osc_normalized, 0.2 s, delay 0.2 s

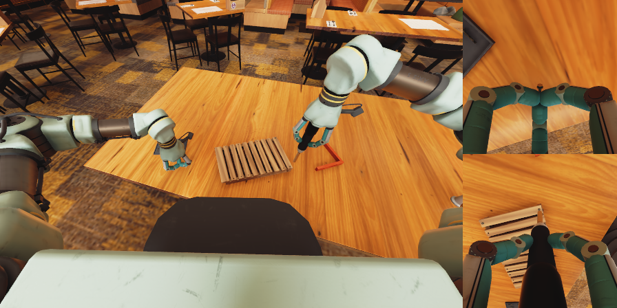R 444 -241 212, 0 0 -100, -87 50 0, 23, tips 0 -18 146, 17 10 147, -19 10 147. L 441 229 34, 0 0 -100, -19 -98 0, 0, tips 0 8 132, 7 -4 132, -7 -4 132. Base. Camera 99 1 598, 58 1 -81, 2 -100 0

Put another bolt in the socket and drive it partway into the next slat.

[-0.004, 0.004, 0.147, 0.000, 0.000, 0.000, 0.89, 0.000, 0.000, 0.000, 0.000, 0.000, 0.000, 0.000, 0.000, 0.000, 0.001, -0.014, 0.135, 0.000, 0.000, 0.000, 0.99, 0.000, 0.000, 0.000, 0.000, 0.000, 0.000, 0.000, 0.000, 0.000, 0.000, 0.000, 0.000]
